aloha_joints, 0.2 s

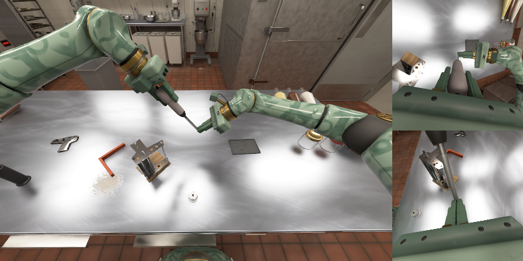R joints 88 32 -90 85 -78 55 -74, 545 -19 182, 1 74 -67, 99 8 10, 1. L joints 102 39 -76 98 -104 91 22, 523 85 340, 12 -50 -86, -22 -86 47, 34. Torso joints 298. Base. Head 0 46. Camera 163 0 574, 69 0 -72, 0 -100 0
[1.778, 0.675, -1.318, 1.710, -1.810, 1.583, 0.390, 0.31, 1.529, 0.566, -1.576, 1.490, -1.357, 0.963, -1.300, 0.01, 0.298, 0.000, 0.000, 0.000, 0.000, 0.807]

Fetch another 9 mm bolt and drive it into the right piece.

[1.776, 0.674, -1.319, 1.711, -1.810, 1.581, 0.390, 0.22, 1.535, 0.564, -1.573, 1.494, -1.356, 0.964, -1.294, 0.00, 0.298, 0.000, 0.000, 0.000, -0.002, 0.808]
